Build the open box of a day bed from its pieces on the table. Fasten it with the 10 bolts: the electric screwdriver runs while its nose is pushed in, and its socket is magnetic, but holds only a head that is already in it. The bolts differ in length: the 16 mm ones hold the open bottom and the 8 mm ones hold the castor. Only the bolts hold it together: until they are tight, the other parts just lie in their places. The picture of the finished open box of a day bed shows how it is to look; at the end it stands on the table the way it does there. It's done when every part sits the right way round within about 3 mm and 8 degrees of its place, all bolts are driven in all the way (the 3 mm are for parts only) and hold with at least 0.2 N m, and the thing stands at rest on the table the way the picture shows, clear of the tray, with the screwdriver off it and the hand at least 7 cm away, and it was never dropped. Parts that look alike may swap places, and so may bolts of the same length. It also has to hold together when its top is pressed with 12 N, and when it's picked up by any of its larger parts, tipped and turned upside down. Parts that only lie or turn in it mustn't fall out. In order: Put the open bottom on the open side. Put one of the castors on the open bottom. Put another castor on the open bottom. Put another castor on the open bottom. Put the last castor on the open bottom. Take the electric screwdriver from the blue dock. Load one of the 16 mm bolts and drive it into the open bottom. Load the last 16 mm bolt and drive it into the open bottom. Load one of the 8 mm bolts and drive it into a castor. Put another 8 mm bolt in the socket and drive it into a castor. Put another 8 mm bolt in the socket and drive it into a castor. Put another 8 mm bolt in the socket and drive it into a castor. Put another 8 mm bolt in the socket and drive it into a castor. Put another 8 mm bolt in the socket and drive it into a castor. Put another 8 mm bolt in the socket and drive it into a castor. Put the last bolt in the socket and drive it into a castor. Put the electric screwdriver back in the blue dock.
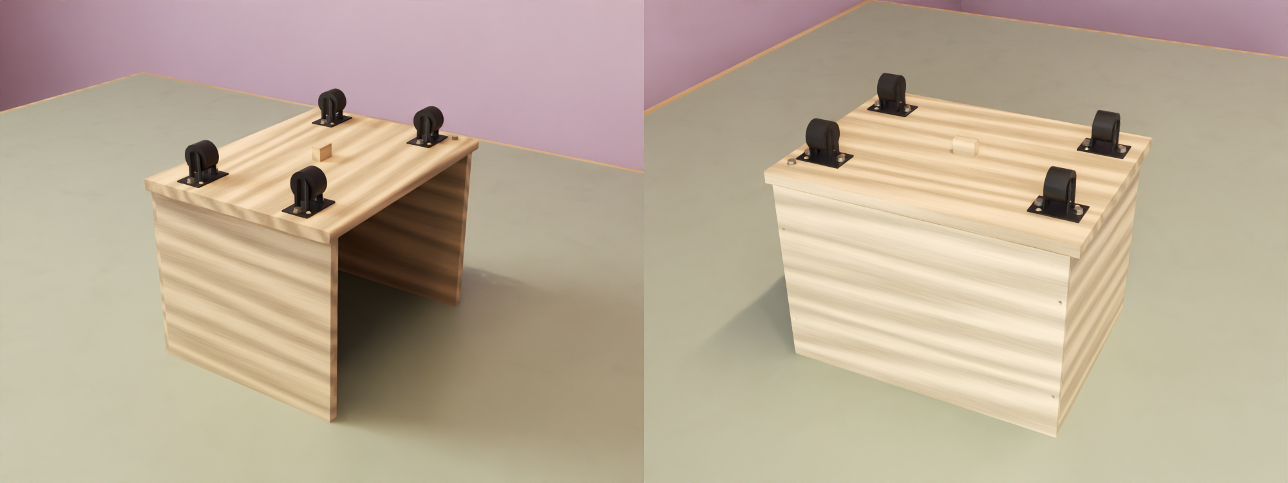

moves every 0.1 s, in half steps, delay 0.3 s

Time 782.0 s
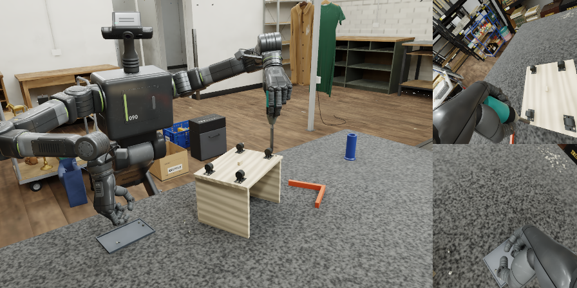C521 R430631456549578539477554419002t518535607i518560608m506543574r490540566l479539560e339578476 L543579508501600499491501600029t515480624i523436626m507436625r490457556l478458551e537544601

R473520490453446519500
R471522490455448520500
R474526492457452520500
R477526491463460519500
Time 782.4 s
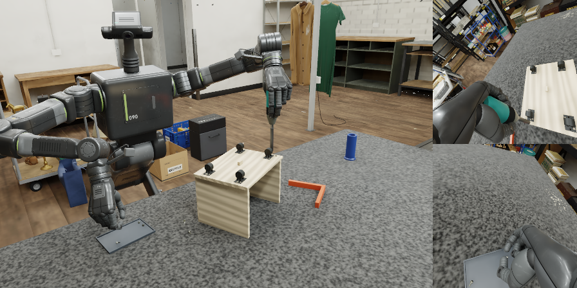C521 R424636452527593525505524403002t518535607i518560608m506543574r490540566l479539560e336577478 L543579507501600500492501600029t515480624i523436626m507436625r490457556l478458551e537544601

R485530495474472512500
R491528498487484507500
R496524501
R498516502
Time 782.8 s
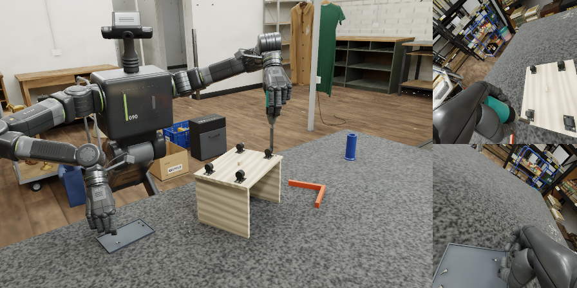C521 R419641448509600503535500406002t518535607i518560608m506543574r490540566l479539560e331578480 L543579507501600499492501600029t515480624i523436626m507436625r490457556l478458551e537544601

hold
hold
hold
hold
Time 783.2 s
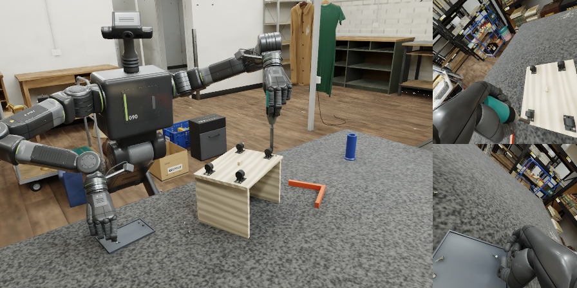C521 R418646447505600498542496409002t518535607i518560608m506543574r490540566l479539560e331580480 L543579507501600500492501600029t515480624i523436626m507436625r490457556l478458551e537544601

hold
hold
hold
hold
hold
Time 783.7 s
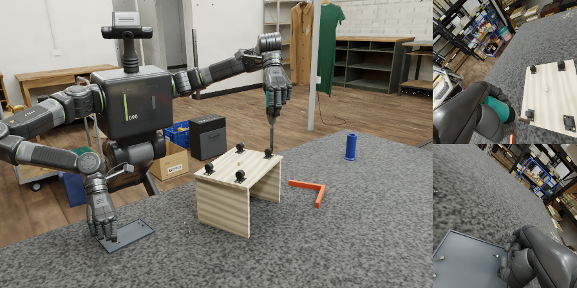C521 R418646447506600498542496409002t518535607i518560608m506543574r490540566l479539560e331580480 L543579507501600499492501600029t515480624i523436626m507436625r490457556l478458551e537544601

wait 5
L498496500
L495498495
L492498494
L493498495
hold
hold
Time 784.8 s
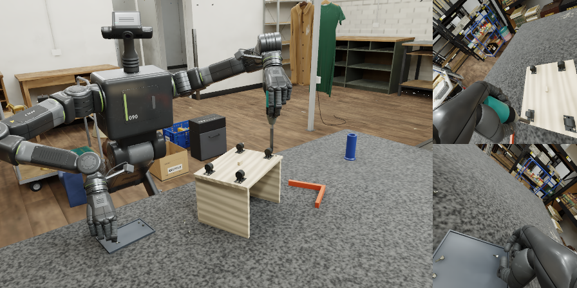C521 R418646447506600498542496409002t518535607i518560608m506543574r490540566l479539560e331580480 L543579507501600499492501600029t515480624i523436626m507436625r490457556l478458551e537544600

hold
hold
hold
hold
hold
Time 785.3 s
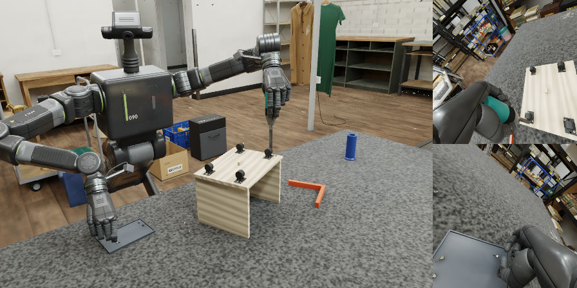C521 R418646447506600498542496409002t518535607i518560608m506543574r490540566l479539560e331580480 L542579506501600499492501600029t515480624i523436626m507436625r490457556l478458551e537544599

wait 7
L498498500
hold
L498500498
L498500500
L498502500
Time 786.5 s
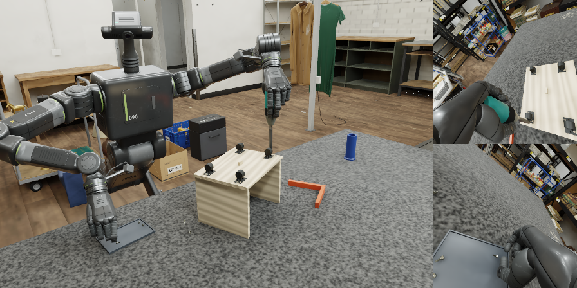C521 R418646447506600498542496409002t518535607i518560608m506543574r490540566l479539560e331580480 L542579506501600499492501600029t515480624i523436626m507436625r490457556l478458551e537544599

L498506500
L498496502
L500494502
hold
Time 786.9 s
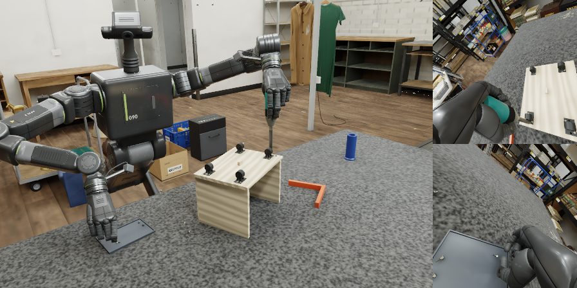C521 R418646447506600498542496409002t518535607i518560608m506543574r490540566l479539560e331580480 L542580506501600499492501600029t515480624i523436626m507436625r490457556l478458551e537544599

hold
L498496502
hold
hold
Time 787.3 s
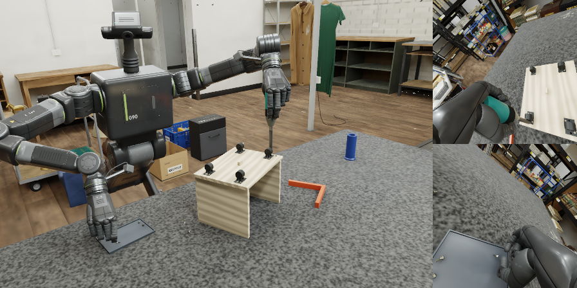C521 R418646447506600499542496409002t518535607i518560608m506543574r490540566l479539560e331580480 L542580506501600500492500600029t515480624i523436626m507436625r490457556l478458551e537544599

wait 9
L498494502
L497492503
hold
hold
L498494502
hold
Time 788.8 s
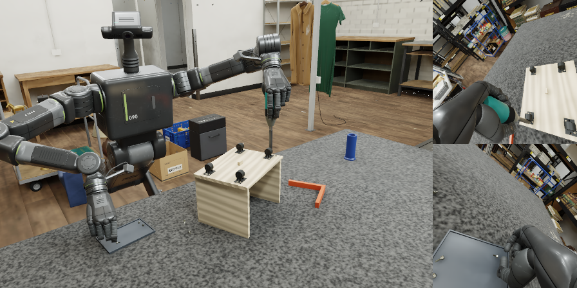C521 R418646447506600499542496409002t518535607i518560608m506543574r490540566l479539560e331580480 L542580506501600500492500600029t515480624i523436626m507436625r490457556l478458551e537544599

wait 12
L500498502
L500500500i499513496
L500502500
L498504502t502473493
L498506502m499511496
